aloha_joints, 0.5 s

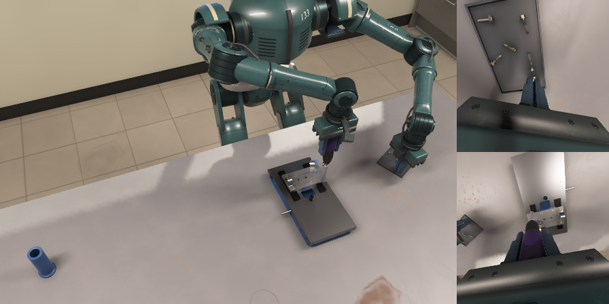R joints 111 11 -112 85 -68 76 -113, 473 -12 203, 0 -1 -100, 0 -100 1, 35. L joints 64 47 -79 85 -107 80 132, 499 278 15, 0 -1 -100, 100 7 0, 3. Torso joints 358. Base. Camera 1119 -560 1091, -62 23 -75, 35 94 0
[1.118, 0.827, -1.375, 1.488, -1.863, 1.404, 2.303, 0.02, 1.937, 0.197, -1.949, 1.479, -1.181, 1.329, -1.979, 0.31, 0.358, 0.000, 0.000, 0.000]

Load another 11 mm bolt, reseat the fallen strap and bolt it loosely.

[1.117, 0.827, -1.375, 1.486, -1.863, 1.402, 2.301, 0.00, 1.933, 0.194, -1.944, 1.472, -1.180, 1.328, -1.980, 0.00, 0.358, 0.000, 0.000, 0.000]
